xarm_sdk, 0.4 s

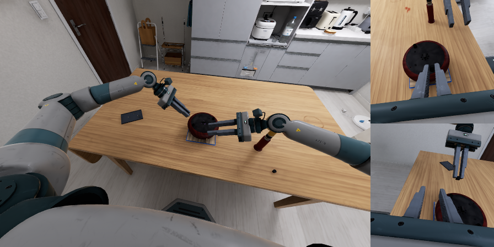R 495 -33 957, 1 91 -41, 100 -1 0, 36. L 593 101 935, -2 -72 -69, -100 2 1, 14. Base. Camera 130 16 1432, 61 13 -78, 20 -98 0
right.set_servo_cartesian([494.6, -33.3, 957.1, 179.7, -65.5, 89.6])
right.set_gripper_position(238)
left.set_servo_cartesian([593.4, 100.9, 935.0, 179.0, -46.3, -90.3])
left.set_gripper_position(92)
base.move(0.0, 0.0, 0.0)

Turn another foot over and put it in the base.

right.set_servo_cartesian([479.8, -143.6, 939.1, 180.0, -46.6, 89.4])
left.set_servo_cartesian([654.9, 55.5, 909.1, 179.8, -12.6, -90.1])
left.set_gripper_position(47)
